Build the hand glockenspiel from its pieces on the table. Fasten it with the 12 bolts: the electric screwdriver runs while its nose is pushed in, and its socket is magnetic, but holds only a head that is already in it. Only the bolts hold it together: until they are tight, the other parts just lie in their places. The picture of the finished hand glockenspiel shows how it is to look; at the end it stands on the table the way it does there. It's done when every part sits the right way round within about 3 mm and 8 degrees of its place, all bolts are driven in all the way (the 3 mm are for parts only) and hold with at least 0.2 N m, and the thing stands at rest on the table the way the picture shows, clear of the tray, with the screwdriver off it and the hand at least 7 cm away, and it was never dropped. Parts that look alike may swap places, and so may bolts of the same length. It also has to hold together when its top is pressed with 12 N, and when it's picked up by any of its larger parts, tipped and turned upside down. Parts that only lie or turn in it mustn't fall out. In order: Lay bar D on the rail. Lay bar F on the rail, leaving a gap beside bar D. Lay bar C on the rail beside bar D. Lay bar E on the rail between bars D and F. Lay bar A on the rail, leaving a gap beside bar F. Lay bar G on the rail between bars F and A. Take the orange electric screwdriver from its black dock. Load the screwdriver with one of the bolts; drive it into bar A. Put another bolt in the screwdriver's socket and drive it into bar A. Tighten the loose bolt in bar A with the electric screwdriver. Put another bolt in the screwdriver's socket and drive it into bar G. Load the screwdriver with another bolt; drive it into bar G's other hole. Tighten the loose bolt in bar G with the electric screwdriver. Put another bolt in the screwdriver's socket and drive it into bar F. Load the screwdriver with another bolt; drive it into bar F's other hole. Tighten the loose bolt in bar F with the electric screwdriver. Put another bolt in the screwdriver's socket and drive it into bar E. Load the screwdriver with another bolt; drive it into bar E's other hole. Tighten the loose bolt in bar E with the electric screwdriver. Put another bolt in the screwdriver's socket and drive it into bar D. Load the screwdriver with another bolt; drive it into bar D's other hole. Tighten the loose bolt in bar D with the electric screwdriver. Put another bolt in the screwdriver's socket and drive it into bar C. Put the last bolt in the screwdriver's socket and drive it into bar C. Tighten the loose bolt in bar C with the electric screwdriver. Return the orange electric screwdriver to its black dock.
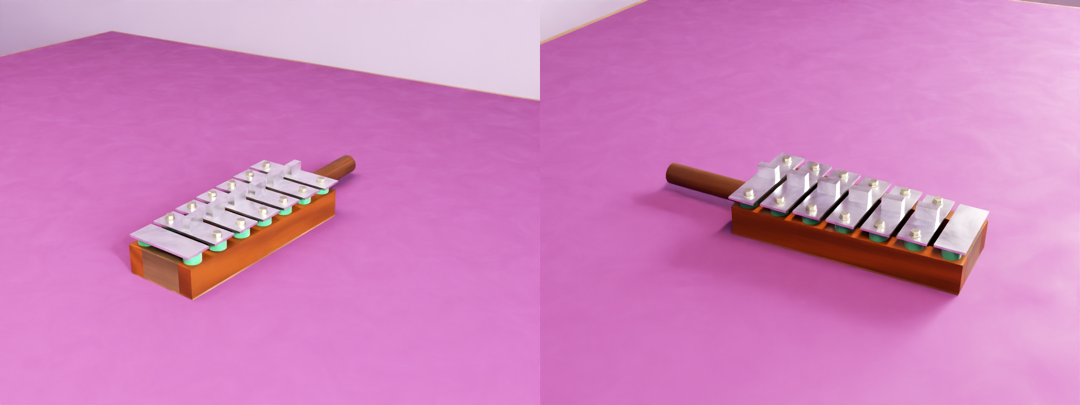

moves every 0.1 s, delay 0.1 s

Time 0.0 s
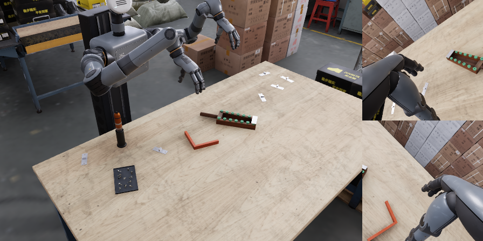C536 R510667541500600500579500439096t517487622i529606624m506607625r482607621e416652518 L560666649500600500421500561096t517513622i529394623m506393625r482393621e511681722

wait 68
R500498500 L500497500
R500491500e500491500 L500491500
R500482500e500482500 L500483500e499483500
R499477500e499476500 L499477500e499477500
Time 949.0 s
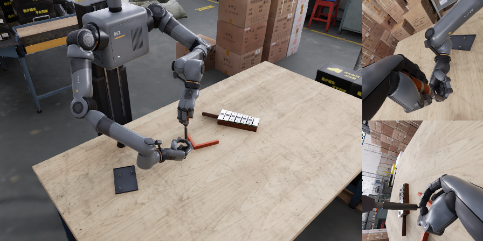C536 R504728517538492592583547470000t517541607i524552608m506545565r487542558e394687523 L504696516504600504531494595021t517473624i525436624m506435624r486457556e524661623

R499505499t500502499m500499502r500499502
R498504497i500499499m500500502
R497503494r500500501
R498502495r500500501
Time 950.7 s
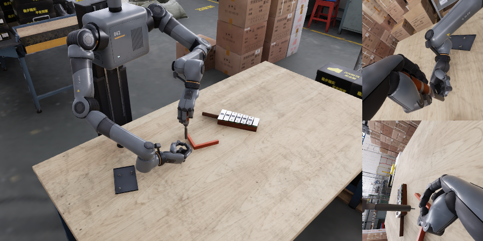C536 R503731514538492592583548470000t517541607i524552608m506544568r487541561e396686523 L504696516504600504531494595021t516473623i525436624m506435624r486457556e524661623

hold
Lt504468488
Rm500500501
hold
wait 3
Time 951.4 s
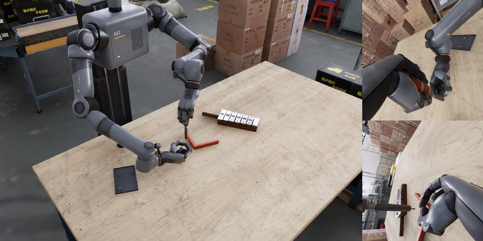C536 R503731514538492592583548470000t517541607i524552608m506544569r487541561e396686523 L504696516504600504531494595021t516473624i525436624m506435624r486457556e524661623

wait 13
Lt505468487
R498500496t501501500i500499500 L499494501
R495500489t500499500i500501500m500500503r500499503 L500488501
R487499483496502501500t500493500i500506500m500500505r500499505 L506487508500496500500
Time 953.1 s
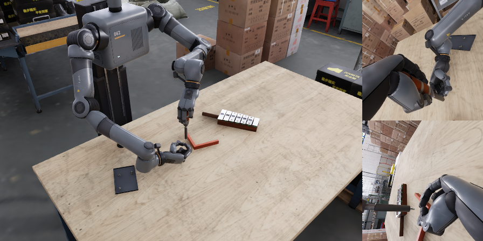C536 R502731513538492592583548470000t517541608i524553608m506544569r487541561e396686522 L504695516504600504532494595021t517473623i525436624m506435624r486457556e525660623

R478498479492504504500t500492500i501507500m500500505r500499505 L513491518500492500500t504468488
R468496480485506507500 L521496528500488500500
R461492483479508510500 L526500535500485500500
R457490486476510513500 L529502539500484500500
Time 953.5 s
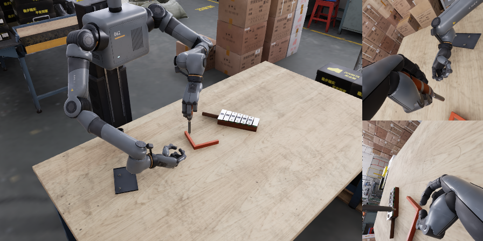C536 R492730504544511589576548456002t517533608i525559608m506544574r487540567e377682519 L511692525503600505518495598021t517473624i525436624m506435624r486457556e527662635

R456490488475510514500e436460488 L530502539500483500500t503468488
R457491489476510515500 L530503538500483500500
R458494489478510516500e457460497 L530504537501483500500
R459497489478510517500 L531503538501483500500
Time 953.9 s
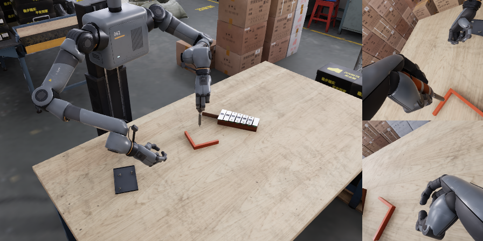C536 R472728497549552569557541429003t517533608i525560609m506544575r487540567e353664515 L524693542502600505492495600021t517473624i525436624m506435624r486457556e528663654

R459500489478510517500 L531503539501483499500
R459504488478510518500 L530503540500483499500
R459508486478510519500 L530502539500483500500
R459511485479511520500 L531502538501483500500
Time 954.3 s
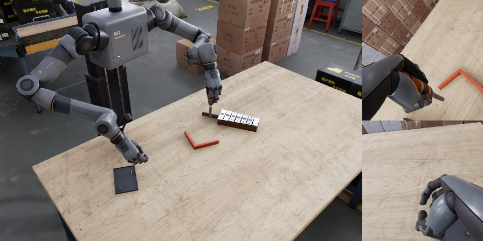C536 R454729491539583539536526410003t517533608i525560609m506544575r487540567e342661523 L537695559501600505466495594021t517473624i525436624m506435624r486457556e525661671

R459513485480511521500 L531503537501483500500
R462513485481510521500 L530503537500483500500
R465514487484510520500 L529503538500483499500
R472516490488508516500 L528502537501484499500
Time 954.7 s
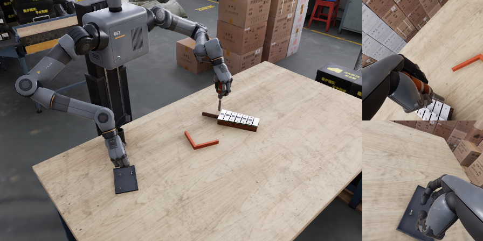C536 R436734484515598508517505402003t517533608i525560609m506544575r487540567e340664528 L551696576499600505443495582021t517473624i525436624m506435624r486457556e521658684

R481518493492506511500 L526502534501485500500
R489519495495504507500 L522505528500487500500
R495518498 L517510521500491500500
R498512499 L510512513501494500500
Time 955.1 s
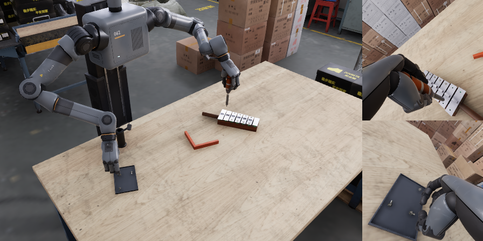C536 R429742481502600497510496401003t517533608i525560609m506544575r487540567e342669530 L561699590498600505427495568021t517473624i525436624m506435624r486457556e517655692

L505512506
L501508501
hold
L499500500
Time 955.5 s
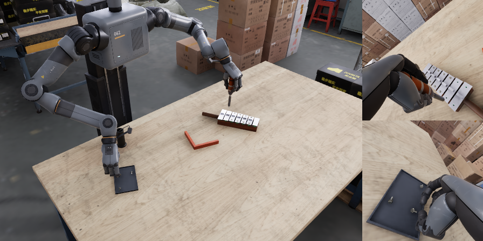C536 R429744481501600496509496401003t517533608i525560609m506544575r487540567e342669530 L563703592498600506425495565021t517473624i525436624m506435624r486457556e516657692

hold
hold
hold
hold
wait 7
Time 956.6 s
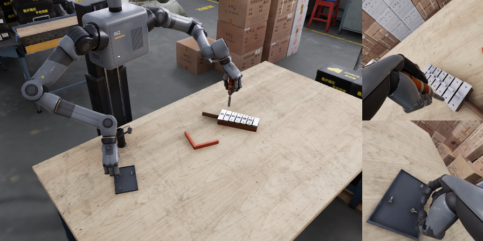C536 R429744481501600497509496401003t517533608i525560609m506544575r487540567e342669530 L563703592498600506425495565021t517473624i525436624m506435624r486457556e516657692

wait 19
Li500514495
hold
hold
hold
hold
hold
hold
hold
L501500499
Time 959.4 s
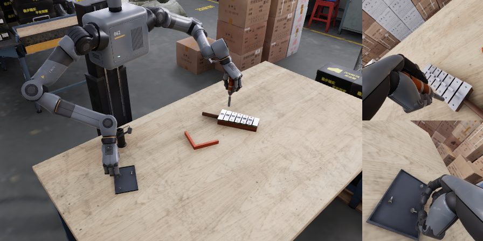C536 R429744481501600497509496401003t517533608i525560609m506544575r487540567e342669530 L563703592498600506425495565021t517473624i525436624m506435624r486457556e516657692

L502502496499500499500
L502504495498500499500
L501505497
L501505499
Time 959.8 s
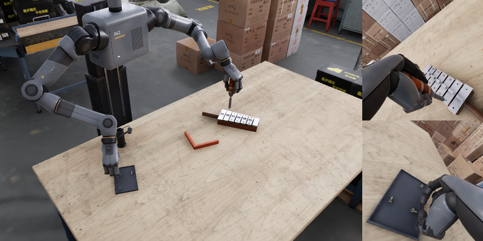C536 R429744481501600497509496401003t517533608i525560609m506544575r487540567e342669530 L564705591499600504425496565021t517473624i525436624m506435624r486457556e516658691

L500505500
L499505500
L499505500
L500503500
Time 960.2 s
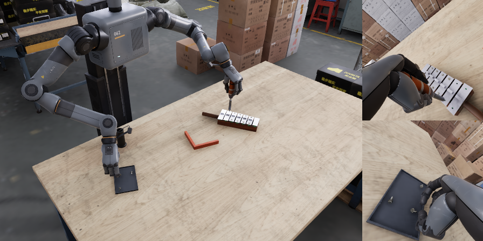C536 R429744481501600497509496401003t517533608i525560609m506544575r487540567e342669530 L564708591499600504425496565021t517473624i525436624m506435624r486457556e516660691

L500501501i500514496
L500500501i500514496
L500500500
Li500514495
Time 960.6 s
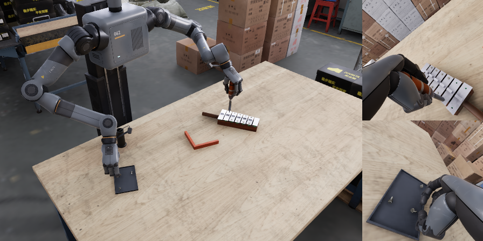C536 R429744481501600497509496401003t517533608i525560609m506544575r487540567e342669530 L564709591499600504425496565021t517473624i525436624m506435624r486457556e515660691

Li500514495
Li500514495
L500500500i500513495
Li500513495
L500500501i500513495
hold
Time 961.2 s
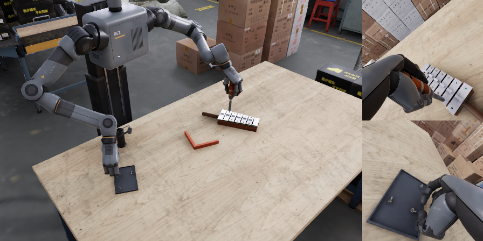C536 R429744481501600497509496401003t517533608i525560609m506544575r487540567e342669530 L564709591499600504425496565021t517473624i525436624m506435624r486457556e515660691

L499500501i500513496
Li500513496
L499499499i500513496
hold
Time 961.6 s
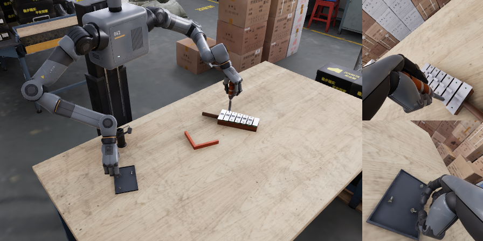C536 R429744481501600497509496401003t517533608i525560609m506544575r487540567e342669530 L564709591499600504424496565021t517473624i525436624m506435624r486457556e515660691

L500500498i500514495
L501499499i500514495
L501499500
L501499502i500514496
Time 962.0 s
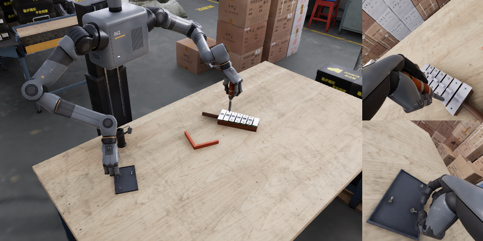C536 R429744481501600497509496401003t517533608i525560609m506544575r487540567e342669530 L564709591499600504425496565021t517473624i525436624m506435624r486457556e515660690

Li500513496
L499499501
Li500514495
L499500500i500514495
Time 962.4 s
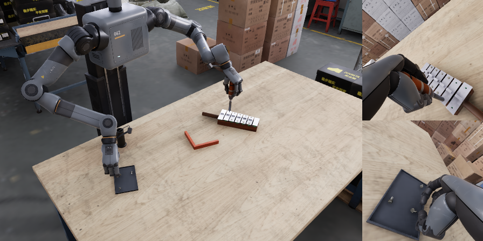C536 R429744481501600497509496401003t517533608i525560609m506544575r487540567e342669530 L564709591499600504425496565021t517473624i525436624m506435624r486457556e515660691

Li500514495
Li500513495
L500500500i500513495
hold
L500500500i500513496
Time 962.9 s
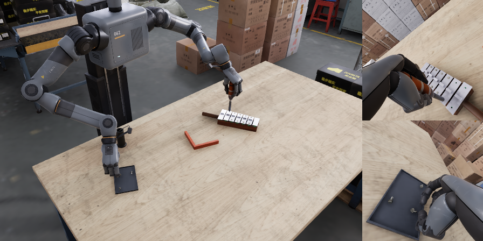C536 R429744481501600497509496401003t517533608i525560609m506544575r487540567e342669530 L564710591499600504425496565021t517473624i525436624m506435624r486457556e515660691

L499500500i500513496
L499500500i500513496
L499500500
hold
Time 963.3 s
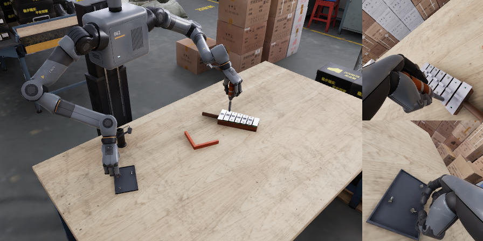C536 R429744481501600497509496401003t517533608i525560609m506544575r487540567e342669530 L564710591499600504425496566021t517473624i525436624m506435624r486457556e515660691

L500500499
L501500499
L501500500
L500499501
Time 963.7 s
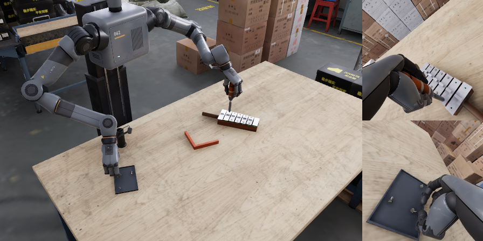C536 R429744481501600497509496401003t517533608i525560609m506544575r487540567e342669530 L564711591499600504425496566021t517473624i525436624m506435624r486457556e515661690

L500499502
L499500501
hold
L498500500
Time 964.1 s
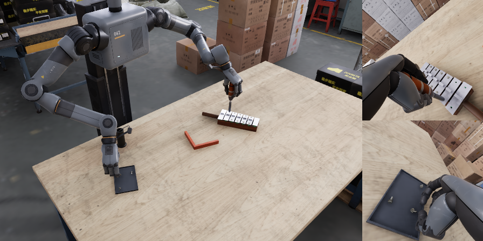C536 R429744481501600497509496401003t517533608i525560609m506544575r487540567e342669530 L564711591499600504425497566021t517473624i525436624m506435624r486457556e515661691

L499500499
L500500499
hold
hold
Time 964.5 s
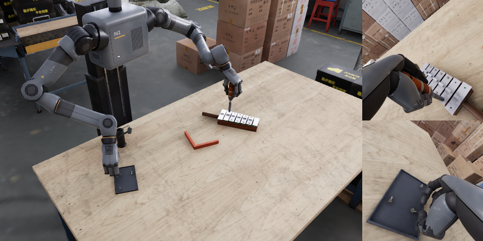C536 R429744481501600497509496401003t517533608i525560609m506544575r487540567e342669530 L564711591499600504425496565021t517473624i525436624m506435624r486457556e515661690

L500499501
hold
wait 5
Le471554482
hold
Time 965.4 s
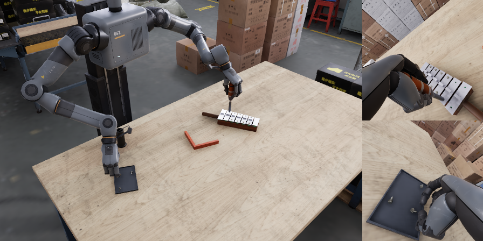C536 R429744481501600496509496401003t517533608i525560609m506544575r487540567e342669530 L564710590499600503425497566021t517473624i525436624m506435624r486457556e511669688

hold
Li500514496
Li500514496
Li500514495
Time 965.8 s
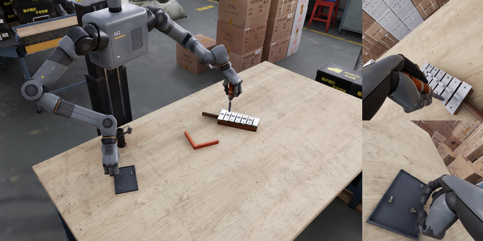C536 R429744481501600497509496401003t517533608i525560609m506544575r487540567e342670530 L564711591499600504425496565021t517473624i525436624m506435624r486457556e508674686

Li500513495
Li500513495
Li500513496
Li500513496
Li500513496
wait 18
Li500514495
Li500514495
Li500513496
Li500513496
Li500513496
Li500514496
Li500514495
L500498501i500513495
L499498501i500513495
L499498501i500513496
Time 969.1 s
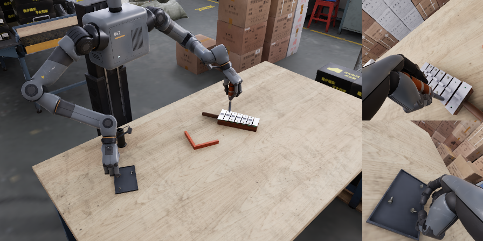C536 R429744481501600497509496401003t517533608i525560609m506544575r487540567e342670530 L564710591499600504425496565021t517473624i525436624m506435624r486457556e507674686

Li500513496
L500499500i500513496
L500500500i500513496
L500501500i500513496
Li500513496
Li500513496
Li500513496
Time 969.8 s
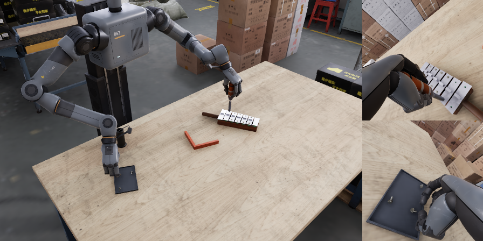C536 R429744481501600497509496401003t517533608i525560609m506544575r487540567e342670530 L564710591499600504425496565021t517473624i525436624m506435624r486457556e507674686

L500500501i500513495
Li500513495
L499499500i500513496
Li500513496
L500499499i500513496
Li500513496
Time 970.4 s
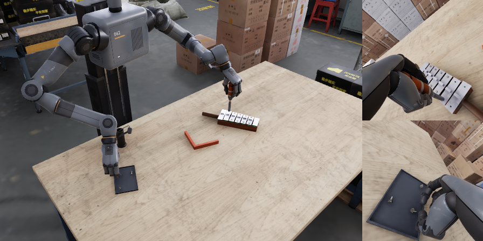C536 R429744481501600497509496401003t517533608i525560609m506544575r487540567e342670530 L564710591499600504425496565021t517473624i525436624m506435624r486457556e507674686

L501499499i500513496
L501499500i500513496
L501500501i500513496
L500500502i500513496
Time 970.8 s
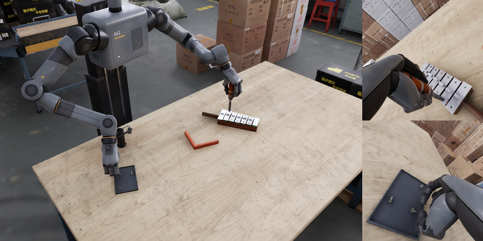C536 R429744481501600497509496401003t517533608i525560609m506544575r487540567e342670530 L564710591499600504425496565021t517473624i525436624m506435624r486457556e507674686

L498500501i500513496
Li500513495
L499499499i500513495
Li500513496
